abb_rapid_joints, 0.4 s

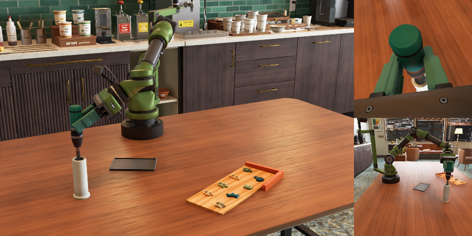R joints 41 41 -40 83 -56 60 -100, 40 -558 218, -68 -50 -53, -59 81 0, 32. Camera 664 -1599 605, -29 91 -30, 95 31 0
MoveAbsJ [40.8,40.8,-40.5,83.3,-55.5,60.0,-99.8], vmax, fine, tool0;
g_MoveTo 32.4;

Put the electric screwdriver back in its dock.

MoveAbsJ [40.8,44.1,-40.0,85.8,-55.4,55.9,-93.6], vmax, fine, tool0;
g_MoveTo 0.0;
